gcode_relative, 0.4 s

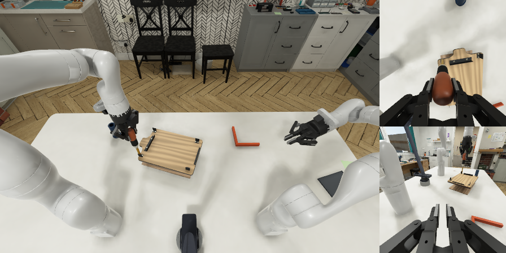R 345 -446 968, -31 92 -23, 95 32 0, 13. L 341 237 1022, 0 -1 -100, 89 -45 1, 34. Camera -84 -1 1581, 63 -1 -77, -1 -100 0

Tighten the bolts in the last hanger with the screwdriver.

T2 G91 G1 X0.1 Y0.5 Z2.3 A0.0 B0.0 C0.0 S0.0
